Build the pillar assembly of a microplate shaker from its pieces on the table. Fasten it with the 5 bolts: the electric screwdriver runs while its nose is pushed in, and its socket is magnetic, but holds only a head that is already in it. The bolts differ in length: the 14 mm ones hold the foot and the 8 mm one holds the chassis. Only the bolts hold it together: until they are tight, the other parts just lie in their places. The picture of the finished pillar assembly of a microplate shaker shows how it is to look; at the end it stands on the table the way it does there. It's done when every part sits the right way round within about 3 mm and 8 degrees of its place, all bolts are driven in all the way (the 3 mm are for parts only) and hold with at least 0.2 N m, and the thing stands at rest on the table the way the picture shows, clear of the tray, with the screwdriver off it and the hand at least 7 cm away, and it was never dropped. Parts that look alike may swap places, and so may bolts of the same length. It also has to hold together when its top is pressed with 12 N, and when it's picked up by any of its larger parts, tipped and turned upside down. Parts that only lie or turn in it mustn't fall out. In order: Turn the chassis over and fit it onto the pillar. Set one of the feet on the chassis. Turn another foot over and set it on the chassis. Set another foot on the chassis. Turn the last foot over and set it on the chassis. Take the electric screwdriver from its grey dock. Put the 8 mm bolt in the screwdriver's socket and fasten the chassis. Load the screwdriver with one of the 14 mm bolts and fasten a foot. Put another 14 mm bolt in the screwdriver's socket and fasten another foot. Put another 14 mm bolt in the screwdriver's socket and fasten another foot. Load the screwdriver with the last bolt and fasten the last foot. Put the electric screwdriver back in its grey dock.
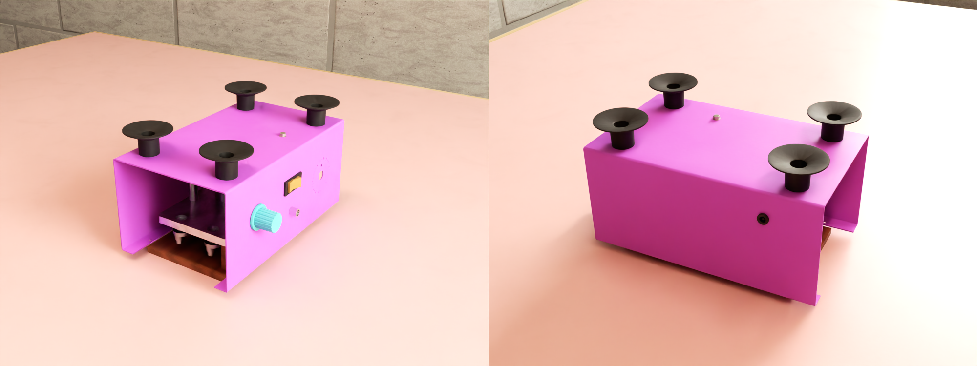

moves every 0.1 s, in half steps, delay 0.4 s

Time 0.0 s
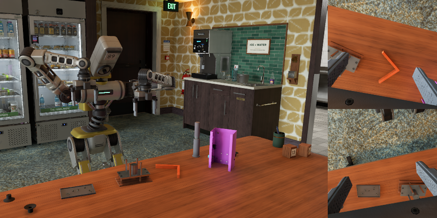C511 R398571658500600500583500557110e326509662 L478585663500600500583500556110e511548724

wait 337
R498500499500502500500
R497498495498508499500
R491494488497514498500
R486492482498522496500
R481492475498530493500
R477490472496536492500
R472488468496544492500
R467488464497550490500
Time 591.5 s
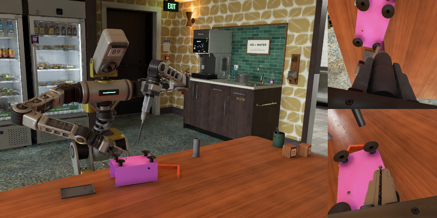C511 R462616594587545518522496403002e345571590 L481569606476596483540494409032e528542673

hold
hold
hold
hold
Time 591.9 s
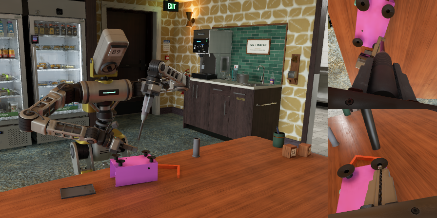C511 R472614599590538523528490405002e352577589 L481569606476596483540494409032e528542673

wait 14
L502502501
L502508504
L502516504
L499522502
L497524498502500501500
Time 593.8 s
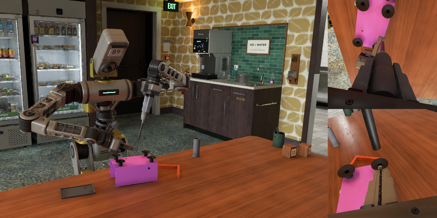C511 R472614599590537523529490405002e352578589 L481569606476596483540494409032e528542673

L497520498
L496514499500500500500
R500498500 L496508499
L498506499
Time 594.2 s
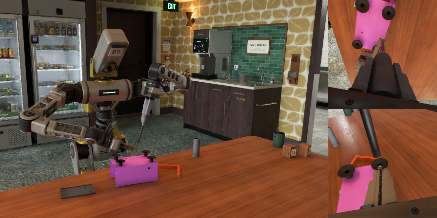C511 R472614599590537523529490405002e352578589 L481573606476596483540494409032e529543674

L500506500
L503506500
L501504498
L498502496
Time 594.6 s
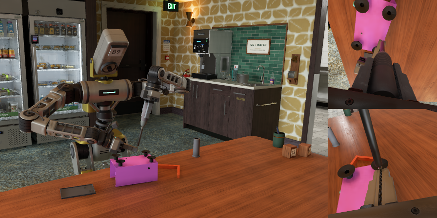C511 R472614599590537523529490405002e352577589 L480576606475596484540495409032e529545673

L495500496
hold
L494500501
hold
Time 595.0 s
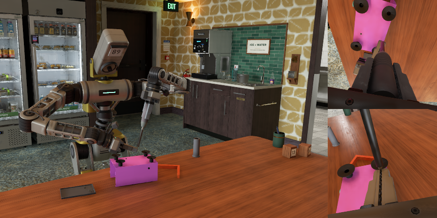C511 R472614599590538523529490405002e352577589 L481577605475595484540495409032e530546673

L496500502
L499502504
hold
L503502502
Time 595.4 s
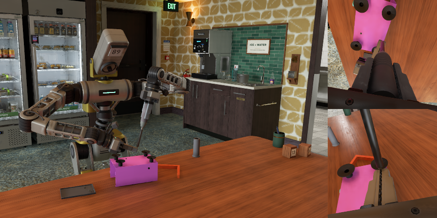C511 R472614599590538523529490405002e352577589 L480577605476596484540495409032e529545673

hold
L501504498
L497506498
L494508498
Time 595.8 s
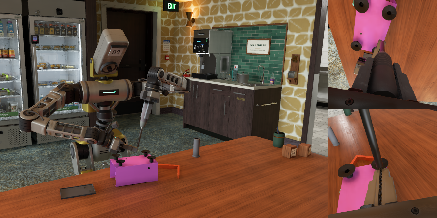C511 R472614599590538523529490405002e352577589 L480577606476596483541494409032e529546673

L494510498
L494512498
hold
L497510500
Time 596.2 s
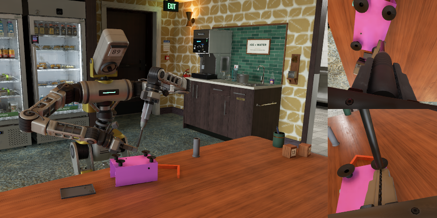C511 R472614599590538523529490405002e352577589 L480577605475595483540495409032e529546673

L497508500
L500504500
L499500502
L499496502
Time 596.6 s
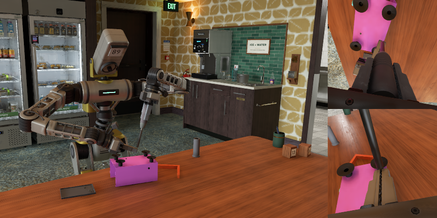C511 R472614599589538523529490405001e352577589 L480578605476596483541494409032e529546673

hold
hold
hold
hold
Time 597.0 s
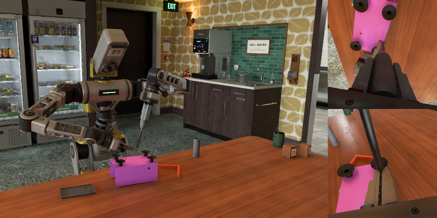C511 R472614599590538523529490405002e352577589 L480578605475595483541494409032e529546673

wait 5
L499504502
L497508500
L496510499
L497510498
L497508498
hold
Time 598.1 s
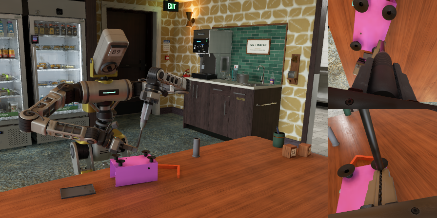C511 R472614599590538523529490405002e352577589 L480577605476596483540494409032e529546673

hold
hold
L499502502
L502498501
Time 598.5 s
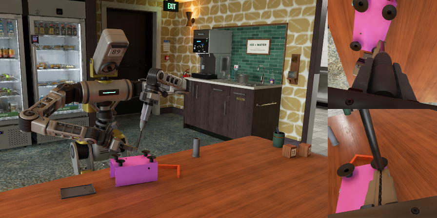C511 R472614599590538523529490405001e352577589 L480578605476596483540495409032e529546673

L502496501
L502498501
hold
hold
